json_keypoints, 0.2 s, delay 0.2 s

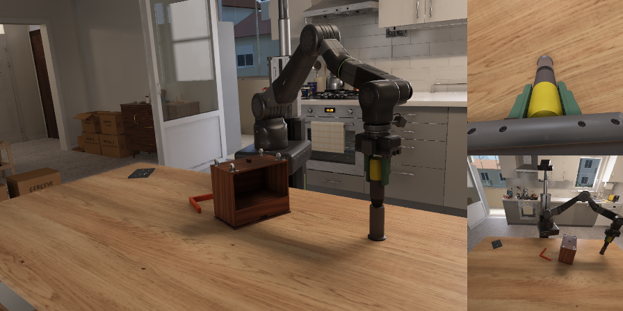R 538 499 172, -1 1 -100, 50 87 0, 38. Base. Camera 1608 633 503, -86 -45 -23, -45 89 -7
{"arm": {"points": [538.7, 498.0, 291.7, 523.3, 474.0, 171.6, 552.0, 524.0, 171.8]}, "base": [0.0, 0.0, 0.000]}

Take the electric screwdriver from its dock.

{"arm": {"points": [537.9, 498.0, 338.2, 525.3, 477.7, 218.2, 549.0, 519.0, 218.2]}, "base": [0.0, 0.1, 0.000]}
